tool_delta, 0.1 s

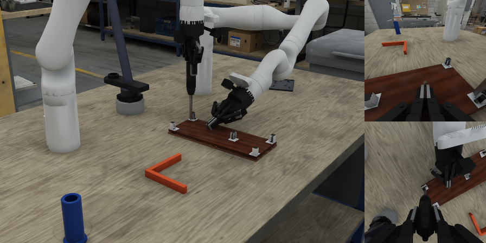R 32 374 1357, 1 100 0, 37 -1 -93, 28. L 103 535 1285, -72 46 -52, -59 0 81, 2. Camera 571, 0 38 92, 100 -1 0

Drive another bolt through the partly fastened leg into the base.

R499502500500500500472 L499500501500500500498
